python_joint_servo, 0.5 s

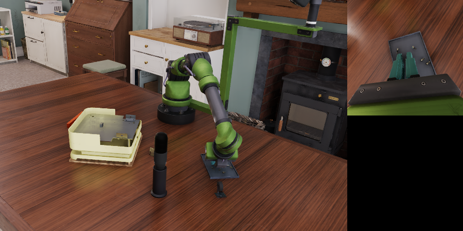R joints -51 65 7 58 -40 126 -31, 216 362 786, -52 -47 -72, -67 74 0, 11. Camera 1057 870 1362, -70 -59 -40, -66 75 5
arm.servo_j([-0.895, 1.130, 0.118, 1.005, -0.697, 2.194, -0.534])
arm.gripper.move(0.011)

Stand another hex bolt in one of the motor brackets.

arm.servo_j([-0.895, 1.140, 0.118, 1.002, -0.692, 2.185, -0.529])
